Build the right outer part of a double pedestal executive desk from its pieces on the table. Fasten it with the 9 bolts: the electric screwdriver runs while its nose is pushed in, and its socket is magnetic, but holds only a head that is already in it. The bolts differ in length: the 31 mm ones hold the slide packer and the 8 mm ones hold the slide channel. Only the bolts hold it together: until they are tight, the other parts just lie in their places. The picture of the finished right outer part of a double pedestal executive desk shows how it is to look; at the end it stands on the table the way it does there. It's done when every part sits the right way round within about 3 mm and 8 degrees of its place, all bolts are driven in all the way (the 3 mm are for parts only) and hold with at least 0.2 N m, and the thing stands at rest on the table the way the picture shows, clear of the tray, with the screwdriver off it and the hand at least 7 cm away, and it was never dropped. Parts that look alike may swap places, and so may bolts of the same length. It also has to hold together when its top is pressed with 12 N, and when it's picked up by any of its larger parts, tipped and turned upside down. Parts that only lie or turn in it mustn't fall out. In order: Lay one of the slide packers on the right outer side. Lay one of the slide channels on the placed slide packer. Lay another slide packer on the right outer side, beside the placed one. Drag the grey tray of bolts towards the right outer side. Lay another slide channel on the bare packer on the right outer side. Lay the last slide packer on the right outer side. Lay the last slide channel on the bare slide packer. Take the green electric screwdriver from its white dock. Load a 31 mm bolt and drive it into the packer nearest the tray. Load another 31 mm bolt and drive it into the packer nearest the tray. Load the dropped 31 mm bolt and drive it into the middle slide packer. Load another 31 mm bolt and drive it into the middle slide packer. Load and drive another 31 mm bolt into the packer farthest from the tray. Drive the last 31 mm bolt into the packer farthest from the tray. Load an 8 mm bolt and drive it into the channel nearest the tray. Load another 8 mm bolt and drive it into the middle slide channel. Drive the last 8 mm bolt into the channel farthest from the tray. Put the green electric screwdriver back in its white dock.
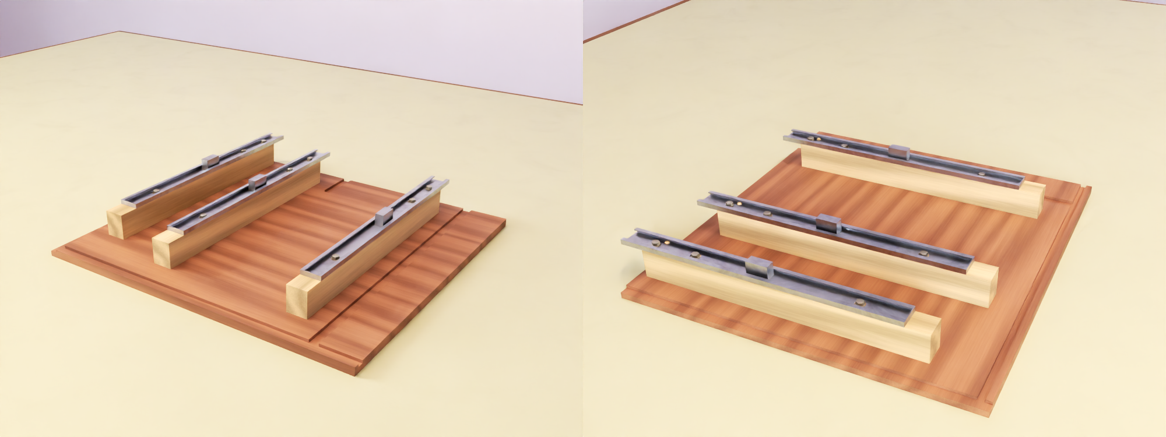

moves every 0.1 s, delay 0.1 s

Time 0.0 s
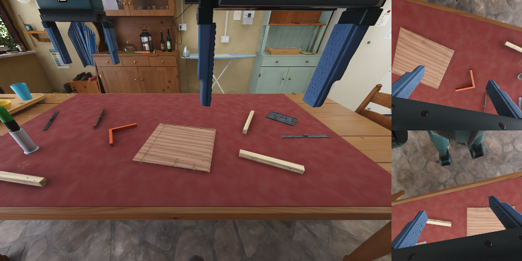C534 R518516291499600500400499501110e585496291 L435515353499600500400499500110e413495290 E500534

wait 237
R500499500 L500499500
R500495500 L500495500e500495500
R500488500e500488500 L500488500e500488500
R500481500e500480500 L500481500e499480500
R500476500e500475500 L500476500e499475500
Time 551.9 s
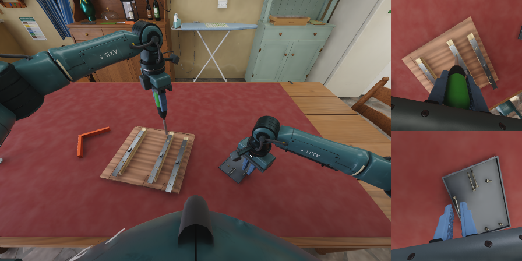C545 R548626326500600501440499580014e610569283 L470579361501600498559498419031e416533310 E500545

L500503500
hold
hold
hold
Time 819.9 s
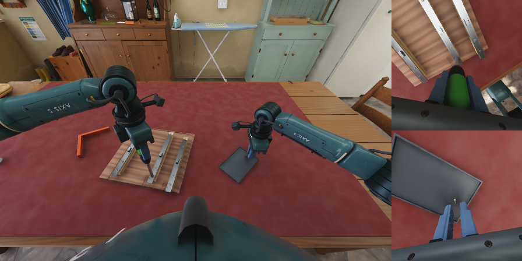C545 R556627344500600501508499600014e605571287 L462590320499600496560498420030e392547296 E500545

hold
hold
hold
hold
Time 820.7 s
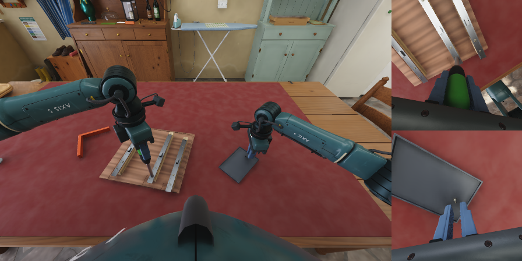C545 R556627344500600501508499600014e605571287 L462590320499600496560498420030e392547296 E500545

hold
hold
hold
hold
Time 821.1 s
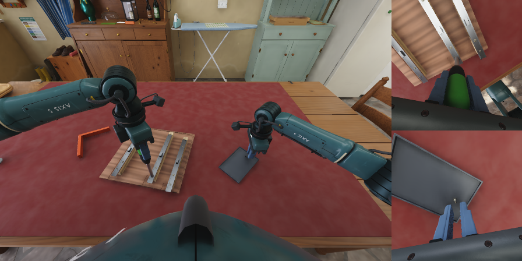C545 R556627344500600501508499600014e605571287 L462590320499600496560498420030e392547296 E500545

R500501500500500500494
R499505500
R499507499
R499505500
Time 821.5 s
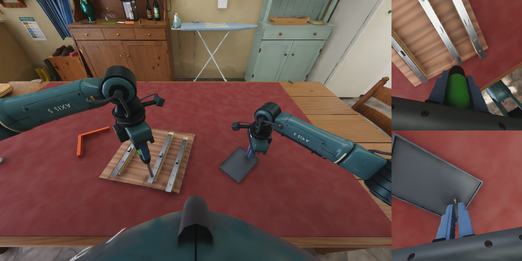C545 R556628344500600501508499600005e604572287 L462590320499600496560498420030e392547296 E500545

hold
hold
hold
hold
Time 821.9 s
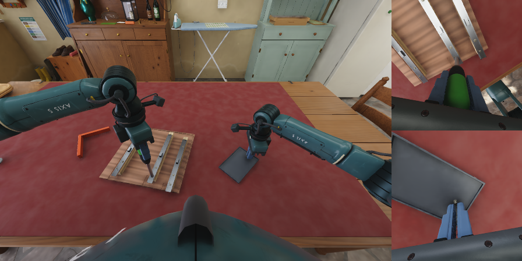C545 R555629344500600501508499600005e604572287 L462590320499600496560498420030e392547296 E500545

hold
hold
hold
hold
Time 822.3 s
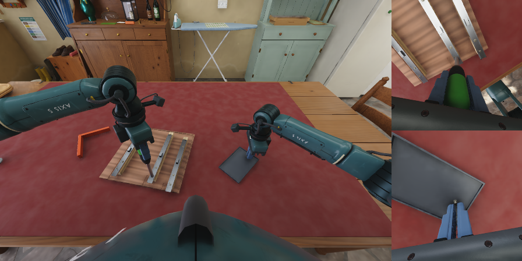C545 R555629344500600501508499600005e604572287 L462590320499600496560498420030e392547296 E500545

R500501500
R500504500
R500507500
R500507500
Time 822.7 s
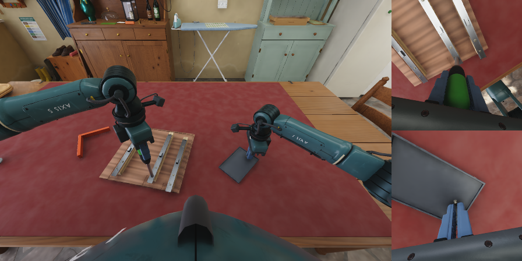C545 R555630344500600501508499600005e604573287 L462590320499600496560498420030e392547296 E500545

R500505500
hold
R500505500499501500500 L500506500
hold
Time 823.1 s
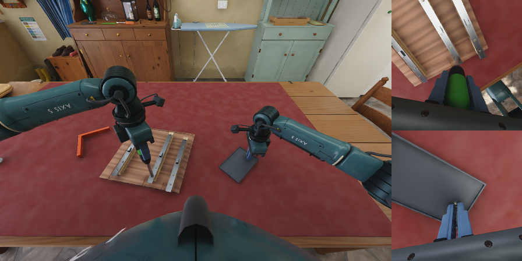C545 R556630344500600501508499600005e604573287 L462590320499600497560498420030e392547296 E500545

R500504500500500500495
hold
hold
R501503501
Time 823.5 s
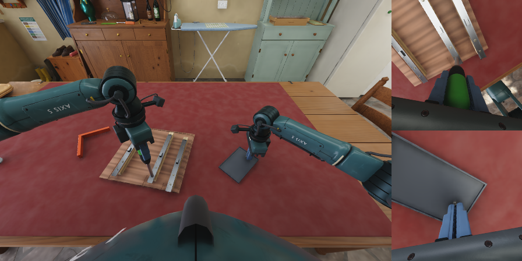C545 R555630344500600501509499600002e604573287 L462590320499600497560498420030e392547296 E500545

hold
hold
hold
hold
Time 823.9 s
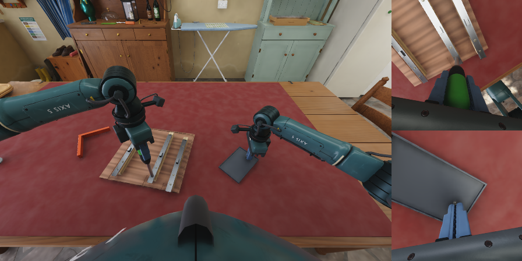C545 R555630344500600501509499600002e604573287 L462590320499600497560498420030e392547296 E500545

hold
L500505501
L500503501
L500500500
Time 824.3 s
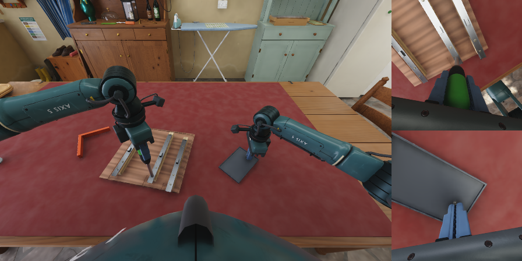C545 R555630344500600501509499600002e604573287 L462590320499600497560498420030e392547296 E500545

L500498500
L500497500
L500496501
L500494500
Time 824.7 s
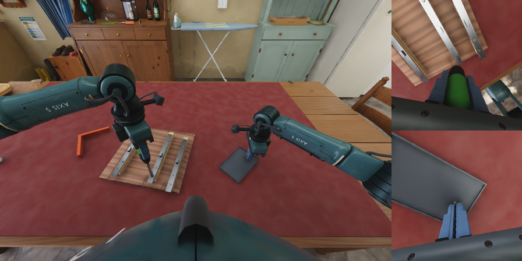C545 R556630344500600501509499600002e605573287 L462589320500600497560498420030e392546295 E500545

hold
hold
hold
L500499501
hold
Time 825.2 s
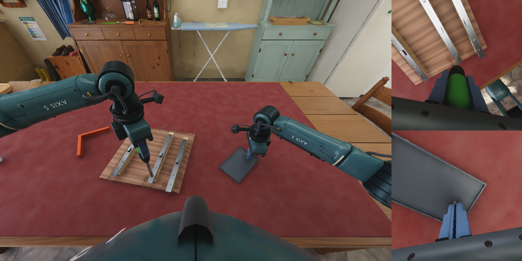C545 R556630344500600501509499600002e604573287 L462587320500600497560498420030e392546296 E500545

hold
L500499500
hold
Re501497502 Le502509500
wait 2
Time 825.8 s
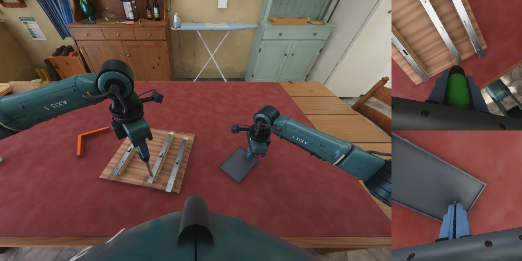C545 R556630344500600501509499600002e605571287 L462587320500600497560498420030e393548296 E500545

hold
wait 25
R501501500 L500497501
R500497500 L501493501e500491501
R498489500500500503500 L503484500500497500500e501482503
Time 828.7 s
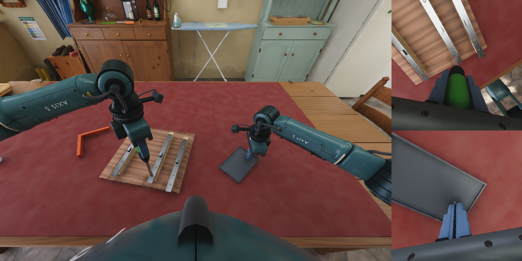C545 R556630344500600501509499600002e605571287 L461586320500600497560498420030e393546296 E500545

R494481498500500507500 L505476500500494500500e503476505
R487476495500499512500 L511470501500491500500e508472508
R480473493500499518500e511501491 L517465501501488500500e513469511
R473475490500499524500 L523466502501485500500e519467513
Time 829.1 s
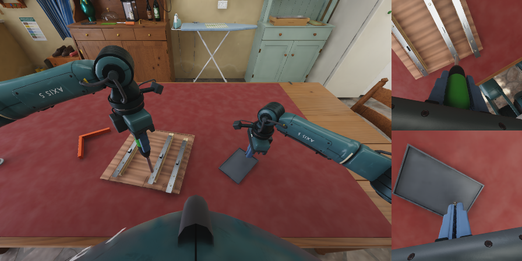C545 R551624343486599501508500600003e608572284 L465578320500600497568498427030e396538299 E500545

R468478486500498527500 L529468502501483500500
R463479486501498529500 L535470503501483500500e530467513
R461484484501498529500 L538477503501483500500
R460487484501498529500 L541482504501482500500e537477513
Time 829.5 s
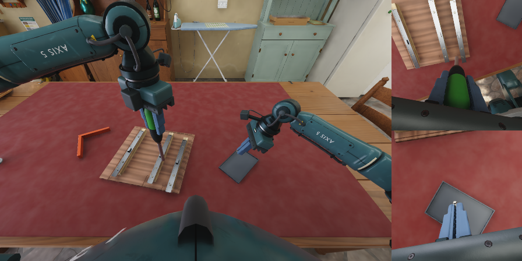C545 R536611337448585501505501600002e612574277 L479562321500600499585499447030e409521305 E500545

R460488484501499529500 L543486504501482500500
R461490483501499529500 L542490504501483500500
R463490483501499528500 L540493504501485500500
R467490486501499525500 L534497504501487499500
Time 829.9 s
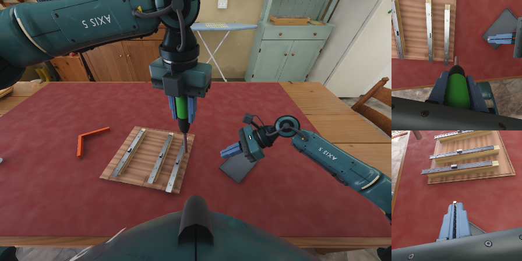C545 R519607330416555501502501600002e609584268 L497557323500600500596500471030e427515310 E500545

R472492488501499521500 L526502503501490499500
R480495491501500515500 L516506502500494500500
R488497495501500509500 L508509501500497500500
R494498498500500504500 L503508500
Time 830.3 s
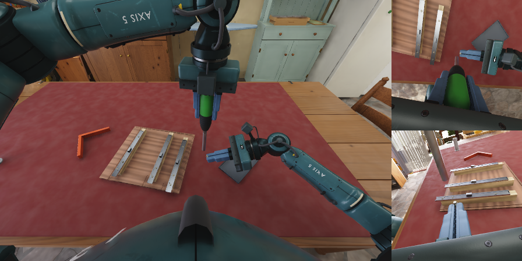C545 R508604325404529501501500600002e604592263 L507559324500600500599500484030e434516311 E500545

R498499499500500501500 L500506500
hold
hold
hold
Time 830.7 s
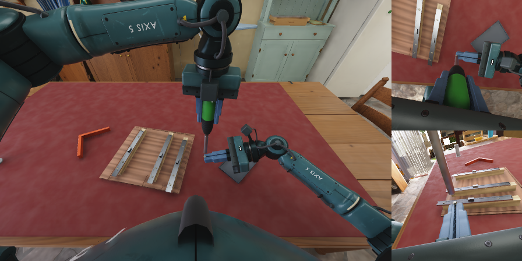C545 R507604324404527501501500600002e604592263 L508561324500600500599500484030e434516311 E500545

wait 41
L500502500
L500506499
L500509499
L500508500
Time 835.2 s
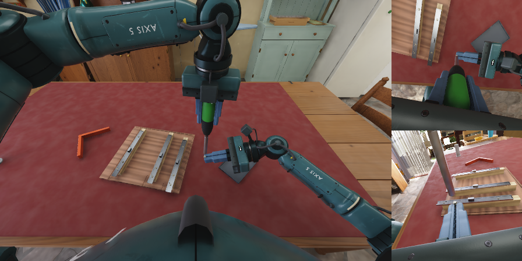C545 R507604324404527501501500600002e604592263 L508563324500600500599500484030e434518312 E500545

L499506501
hold
hold
hold
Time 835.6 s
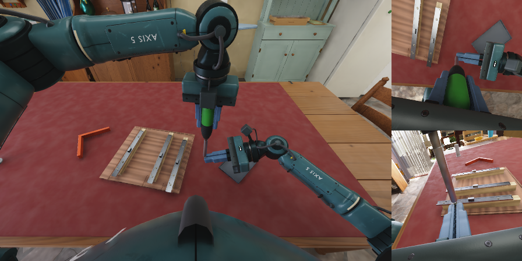C545 R507604324404527501501500600002e604592263 L508565324500600500599500484030e434519312 E500545

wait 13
L500500500
L500501500
L500502500
L500502500
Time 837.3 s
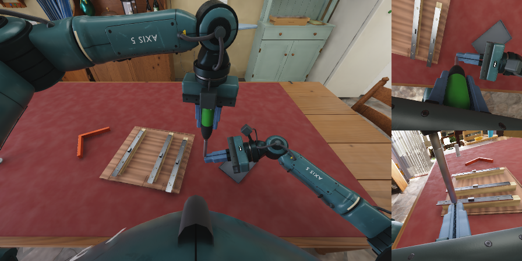C545 R507604324404527501501500600002e604592263 L508566324500600500599500484030e434519312 E500545

L500502500
L500502500500503500500
L500502500500508500500
L500501500500511500500
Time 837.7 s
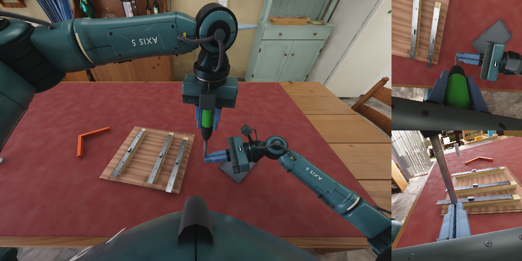C545 R507604324404528501501500600002e604592263 L508567324500600500598500479030e434519312 E500545

L501501499500512500500
L501501499500513500500
L501501500500513500500
L501501500500512499500
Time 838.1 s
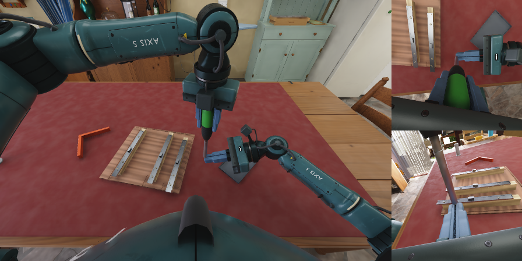C545 R507604324404528501501500600001e604592263 L508567324500600500592500460030e434520312 E500545

L501500500500512499500
L501500500500513499500
L501501499500513499500
L501501499500512499500
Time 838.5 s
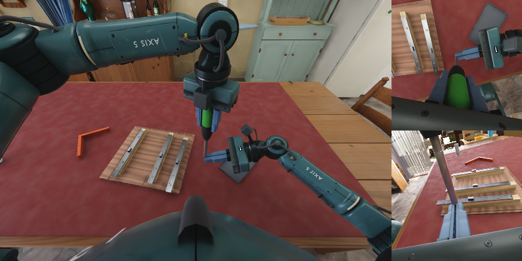C545 R507604324404528501501500600001e604592263 L508567324500600500583500444030e434521312 E500545

L500501500500512499500
L501501500499512499500
L501500500499512499500
L501500499500513499500
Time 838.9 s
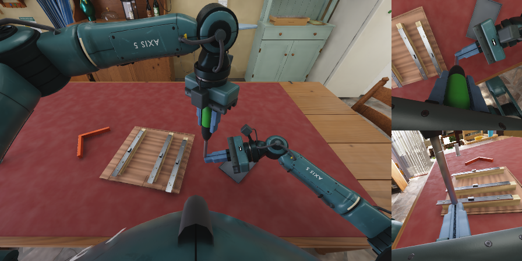C545 R507604324404528501501500600001e604592263 L508567324500600500571500429030e434522313 E500545

L500501499500513499500
L500501500500512499500
L501501500499512499500
L501500500499512499500
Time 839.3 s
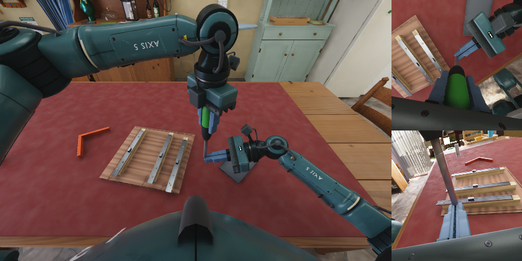C545 R507604324404528501501500600001e604592263 L508567324500600500556500417030e434522313 E500545

L501500499500513499500
L500500499500513499500
L500500499499512499500
L501501500499505499500
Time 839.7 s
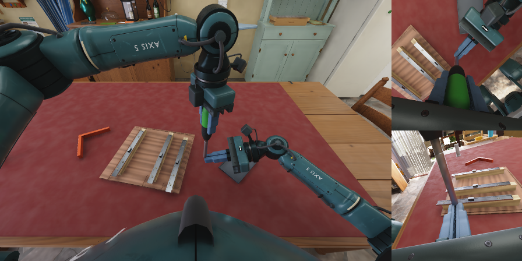C545 R507604324404528501501500600002e604592263 L508567324500600500539500408030e434523313 E500545

L501501500499493500500
L501501499500484499500
L500500499500482499500
L500500500500486499500
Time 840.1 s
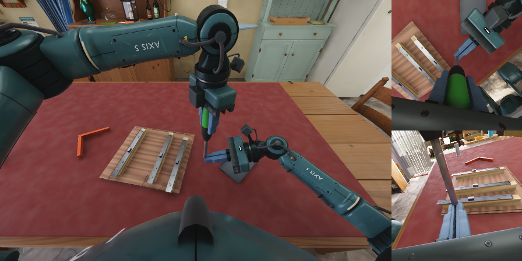C545 R507604324404528501501500600002e604592263 L508567324500600500554500416030e434523313 E500545

L501501500499493499500
hold
hold
hold
Le500508501
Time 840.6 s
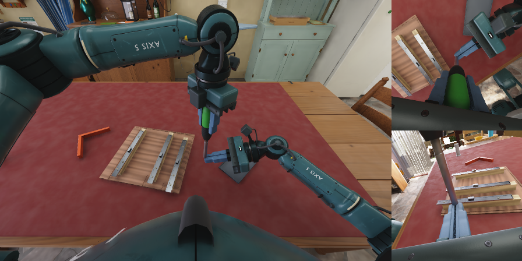C545 R507604324404528501501500600001e604592263 L508567324500600500560500420030e434522313 E500545

hold
hold
hold
hold
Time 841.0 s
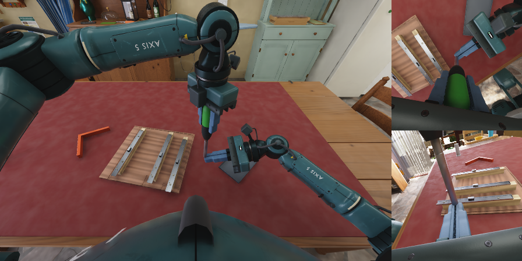C545 R507603324404528501501500600001e604592263 L508566324500600500560500420030e434523313 E500545

hold
hold
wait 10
R500499500500500501514
R500500500500500500508
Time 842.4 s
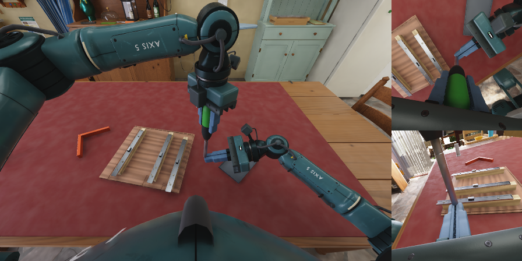C545 R507603324404527501501500600004e604592263 L508566324500600500559500420030e435523313 E500545

R500501500
L500500501
hold
hold
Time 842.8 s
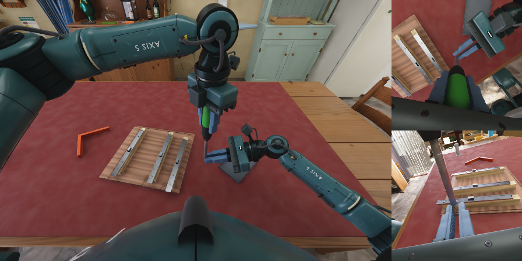C545 R507603324404528501501499600009e604592263 L508567324500600499559499420030e434524313 E500545

hold
hold
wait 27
R502499500
R506498500
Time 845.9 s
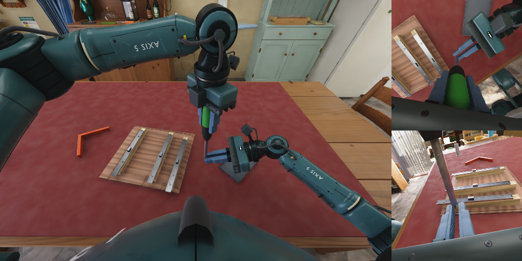C545 R507603324404528501501500600009e604592263 L508567324501600499559499420030e434524313 E500545

R512496500500500498500 L495500500
R518494500500500495500 L489501500
R524491501500500490500 L481502500
R530490502500500484500 L473503500
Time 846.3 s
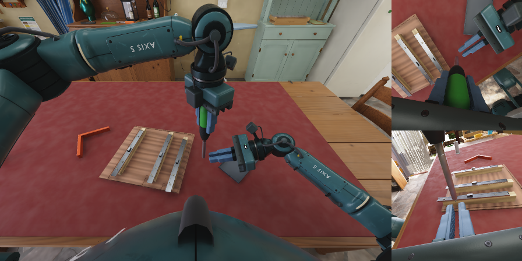C545 R514601324406533501501500600009e610587263 L505567324501600499559499420030e429525312 E500545

R533490503500500478500 L463504501
R536491503500499473500 L456505501
R538492503500499471500 L453505501
R539493503500500470500 L452504501499500501500
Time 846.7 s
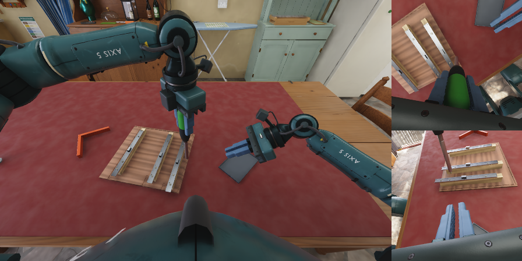C545 R529597326423564501500499600009e618572268 L488570325501600500559499420030e412527308 E500545

R540493503500500470500 L452504501
R541494504500500471500 L453506501
R540494504500500472500 L453506501
R540494504500500472500 L454506501499500500500
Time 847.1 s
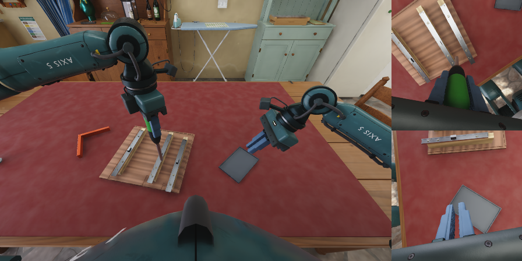C545 R547594327458591501501499600009e620562274 L466572325500600499559499420030e395531298 E500545

R536494503499500474500 L454506501
R530495503499500478500e497485512 L453507501
R521496502500499484500 L454507501
R514497501500499490500e500489505 L456508501499500501500
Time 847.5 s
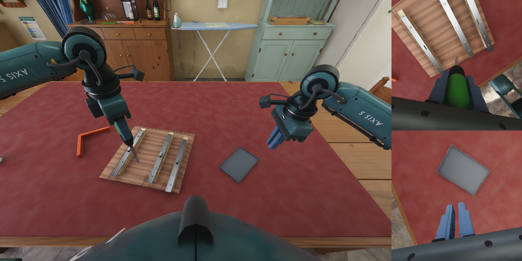C545 R562592329493600501502499600009e619556279 L446576325501600498559498420030e381534285 E500545

R507499500500500495500 L462509502
L469510501
L479510500
L488510500
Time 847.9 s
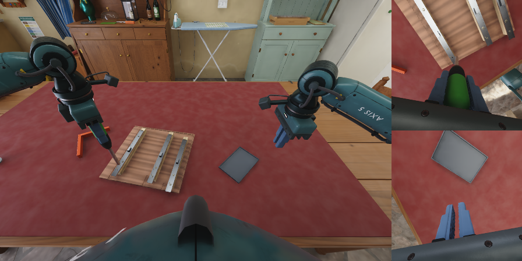C545 R565591329500600501501499600009e619554280 L430580326500600497559498420030e375536276 E500545

L495507501
L499504500
L500502500
hold
